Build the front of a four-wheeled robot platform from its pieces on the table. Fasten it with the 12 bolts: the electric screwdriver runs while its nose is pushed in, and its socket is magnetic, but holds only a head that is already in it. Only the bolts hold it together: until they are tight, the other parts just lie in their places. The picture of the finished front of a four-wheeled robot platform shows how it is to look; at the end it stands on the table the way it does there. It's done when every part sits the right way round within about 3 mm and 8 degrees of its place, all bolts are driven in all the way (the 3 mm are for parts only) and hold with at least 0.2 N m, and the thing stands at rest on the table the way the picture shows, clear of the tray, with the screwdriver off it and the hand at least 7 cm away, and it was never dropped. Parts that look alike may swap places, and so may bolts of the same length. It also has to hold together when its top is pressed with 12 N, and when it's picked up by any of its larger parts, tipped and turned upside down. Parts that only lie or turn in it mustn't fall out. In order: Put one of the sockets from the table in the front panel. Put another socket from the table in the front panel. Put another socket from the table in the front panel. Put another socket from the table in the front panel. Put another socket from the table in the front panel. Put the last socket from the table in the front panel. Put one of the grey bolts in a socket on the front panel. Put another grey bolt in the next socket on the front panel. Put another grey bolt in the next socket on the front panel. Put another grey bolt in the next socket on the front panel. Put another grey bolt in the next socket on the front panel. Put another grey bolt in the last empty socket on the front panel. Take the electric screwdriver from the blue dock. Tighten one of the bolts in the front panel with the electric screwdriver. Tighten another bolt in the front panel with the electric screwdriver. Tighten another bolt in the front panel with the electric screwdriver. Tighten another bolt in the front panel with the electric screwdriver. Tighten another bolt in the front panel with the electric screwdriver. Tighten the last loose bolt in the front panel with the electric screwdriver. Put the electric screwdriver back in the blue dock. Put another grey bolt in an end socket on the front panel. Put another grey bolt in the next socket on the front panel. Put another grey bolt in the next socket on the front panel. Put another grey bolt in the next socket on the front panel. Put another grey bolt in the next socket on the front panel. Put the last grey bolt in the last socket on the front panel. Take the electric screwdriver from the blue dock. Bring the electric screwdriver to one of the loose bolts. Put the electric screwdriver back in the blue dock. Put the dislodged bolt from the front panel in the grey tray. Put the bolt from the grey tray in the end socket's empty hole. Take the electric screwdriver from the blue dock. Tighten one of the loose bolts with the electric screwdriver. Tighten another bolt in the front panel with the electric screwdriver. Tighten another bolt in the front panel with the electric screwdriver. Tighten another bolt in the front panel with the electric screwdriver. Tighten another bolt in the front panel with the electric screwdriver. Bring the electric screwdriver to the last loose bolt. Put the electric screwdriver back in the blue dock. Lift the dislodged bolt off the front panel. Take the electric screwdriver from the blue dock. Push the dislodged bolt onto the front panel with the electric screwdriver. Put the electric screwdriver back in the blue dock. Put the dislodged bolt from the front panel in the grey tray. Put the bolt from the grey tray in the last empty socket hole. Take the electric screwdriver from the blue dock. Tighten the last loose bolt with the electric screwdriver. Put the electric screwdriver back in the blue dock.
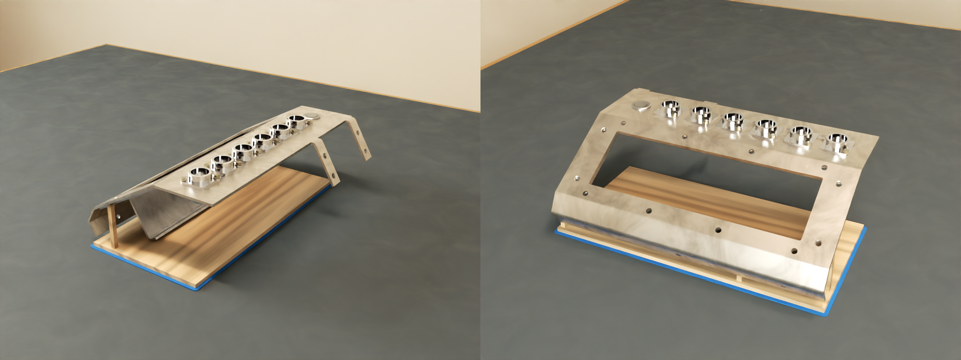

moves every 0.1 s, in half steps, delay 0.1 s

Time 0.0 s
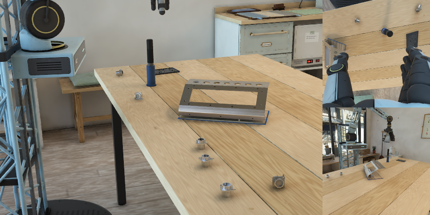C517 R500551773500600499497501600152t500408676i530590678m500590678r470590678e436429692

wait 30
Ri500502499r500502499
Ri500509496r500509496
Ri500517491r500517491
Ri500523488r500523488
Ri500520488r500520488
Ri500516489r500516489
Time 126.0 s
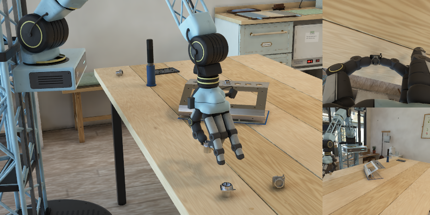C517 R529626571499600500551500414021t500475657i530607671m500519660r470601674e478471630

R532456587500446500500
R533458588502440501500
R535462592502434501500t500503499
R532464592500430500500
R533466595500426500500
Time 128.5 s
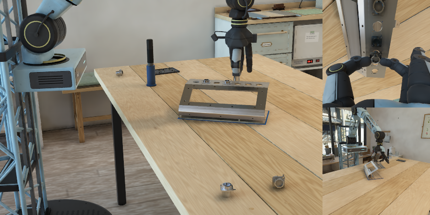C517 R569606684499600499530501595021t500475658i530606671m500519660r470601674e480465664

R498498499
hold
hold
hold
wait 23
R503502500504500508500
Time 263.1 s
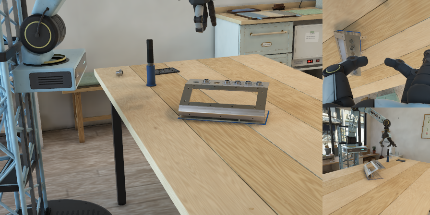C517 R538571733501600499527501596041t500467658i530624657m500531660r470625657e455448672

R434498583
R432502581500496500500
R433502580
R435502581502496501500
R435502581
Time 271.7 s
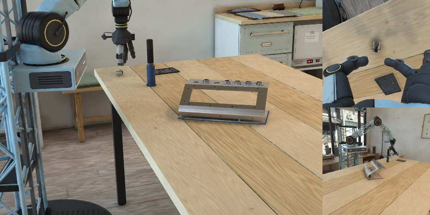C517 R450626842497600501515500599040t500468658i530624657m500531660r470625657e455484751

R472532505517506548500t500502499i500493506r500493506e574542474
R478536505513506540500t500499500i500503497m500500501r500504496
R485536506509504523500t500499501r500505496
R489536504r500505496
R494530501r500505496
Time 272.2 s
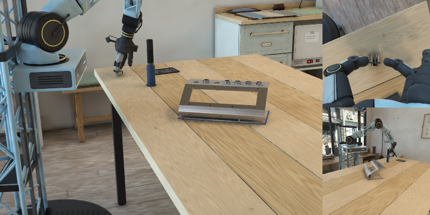C517 R443635843469595511519495598037t500469658i530623658m500529660r470620661e470494747

R498520499r500504496
R500510500
Rr500503497
R498500499r500505496
R498500499r500503497
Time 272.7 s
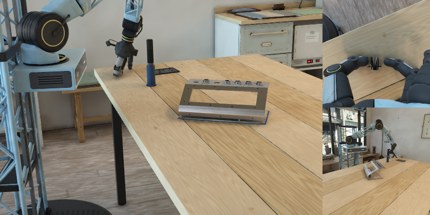C517 R443639843469594511519495598038t500468658i530625657m500529660r470621660e472498748

Rr500503497
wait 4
R500500500
hold
R500502500
hold
R500502500
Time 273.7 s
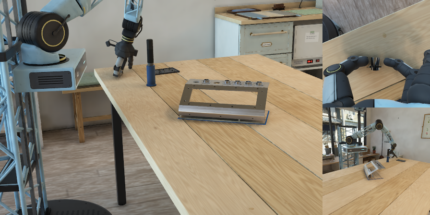C517 R443640843469594511520495598038t500468658i530625657m500529660r470625657e472498748

R500502500
R501502498
R500502500
R500500500
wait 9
R500498497502500501500
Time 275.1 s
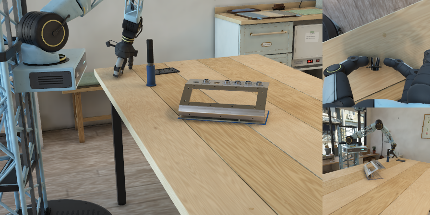C517 R443640843469594511520495598038t500468658i530625657m500529660r470625657e472498749

R500498497503500503500
R501498498t500503500m500497500
Rt500505500m500495500
Rt500505500
Rt500504500m500495500
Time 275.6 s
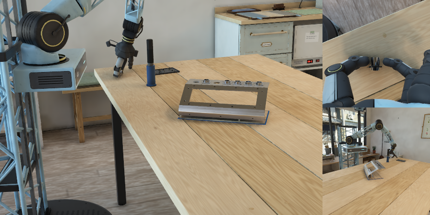C517 R443640843468594512520494598032t500471658i530625657m500526660r470625657e473499748

Rt500503500m500495500
Rt500503500m500495500
Rt500503500m500495500
Rt500504499m500495500
Rt500499499m500495500
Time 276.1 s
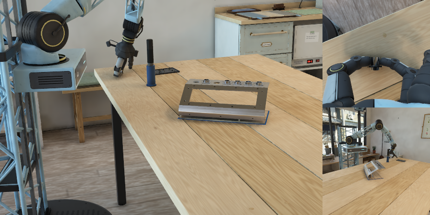C517 R443640843468594512520494598021t500475658i530625657m500520660r470625657e473499748

Rt500500499i500500501m500499499r500499501
Rt500501499i500496504m500497498r500494505
Ri500493506m500498498r500493506
Rt500504499i500493506m500497499r500492506
Ri500492506r500492506
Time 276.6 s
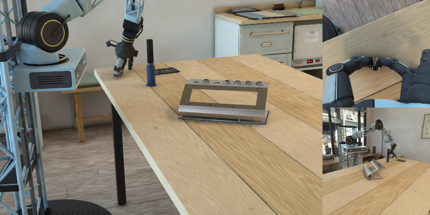C517 R443640843468594512520494598020t500475658i530620661m500518660r470620661e473499748

Rt500503499i500492506r500492506
Ri500493505r500493505
R500500500499500502500i500494504m500496498r500492505
Rr500492505
Ri500497502
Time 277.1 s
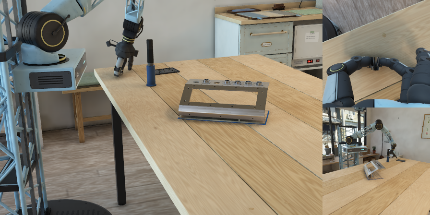C517 R443639844467594513520493598019t500476658i530610668m500519660r470615664e473499747

Rr500494504
hold
R500502497
hold
R498498499r500495504
R498496499
R498492499r500494504
R498488499r500493505
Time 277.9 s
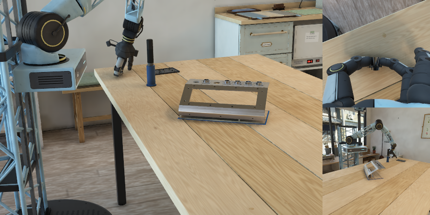C517 R443639843467594513520493598019t500476658i530608669m500519660r470615665e473498747

R498484499496502489500
R497480500495502472500e430448525
R492478504493502458500e404440534
R494484501493502450500e389444543
R496488502492502447500e383454546
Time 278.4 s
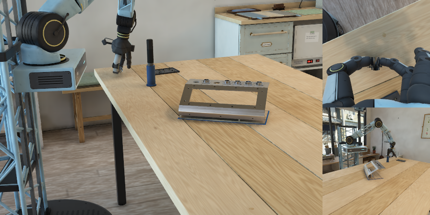C517 R443636843484598510520493598019t500476658i530608669m500518660r470608669e461489751

R495488503492502444500e384470549
R497490503492502444500e389486548
R499494502492502441500e398504550
R500502500493502434500e410528558
R500508500492502431500e415548564
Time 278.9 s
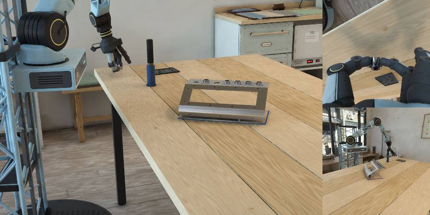C517 R444634843532595503518491598019t500476658i530608669m500518660r470608670e434484762

R499510502494502438500
R499512502497500451500
R497512500497500472500
R500510500e467516517
R501506498
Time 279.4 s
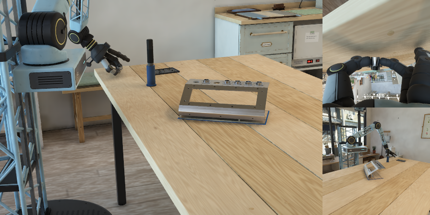C517 R445636843571571499515487598019t500476658i530608669m500518660r470608670e415495776

Rm500496498
R498498499501498498500
R500498500
hold
hold
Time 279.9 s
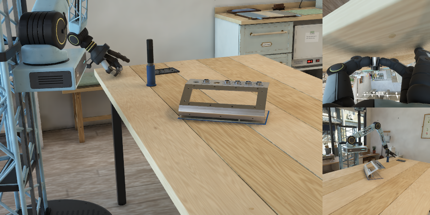C517 R446637843572570500514487598019t500476658i530608669m500518660r470608670e412495776

hold
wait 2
R498500499t500501500r500501499
R498502499i500502499r500502499
Ri500503498m500497499r500503498
R500502500i500503498r500503498
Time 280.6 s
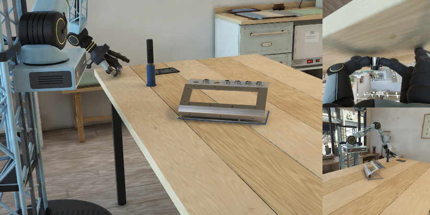C517 R445637843572570499514487598019t500475658i530609669m500518660r470609669e412495777

R500502500i500503498r500503498
R502502501i500503498r500503498
R500502500
R501502498i500502498r500502498
R500504497
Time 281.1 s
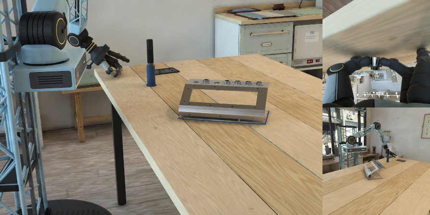C517 R446638843572570500514486598020t500475658i530613666m500518660r470613666e412496777

hold
R498504499i500501499
R500502500
R500502500497500500500r500501500
R500498500500500500500
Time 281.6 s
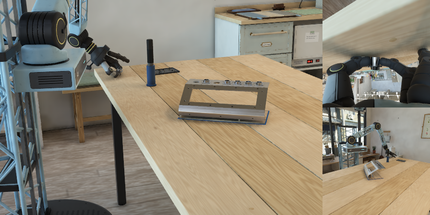C517 R446638843572570500514486598020t500475658i530614665m500518660r470614665e412496777

hold
R500500500497500500500
hold
Rr500501499
hold
Rr500500499
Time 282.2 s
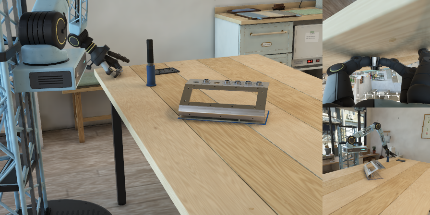C517 R446638843571570500514486598020t500475658i530615664m500518660r470615665e412496777

hold
hold
Rm500498499
Rt500501500m500499500
Rt500499500m500501500
hold
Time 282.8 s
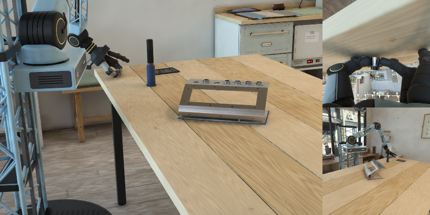C517 R446638843571570500514486598020t500475659i530615664m500518660r470615664e412496777

Rt500498500m500501500
Rm500501500
Rt500498500m500502500
hold
hold
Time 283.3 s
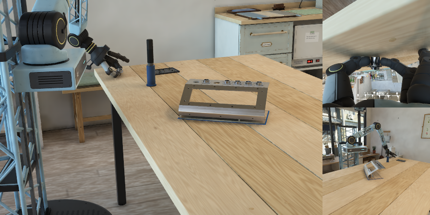C517 R446638843571570500514486598023t500473659i530615664m500520661r470615664e412496777

Rt500497500m500502500
hold
hold
Rm500501499
hold
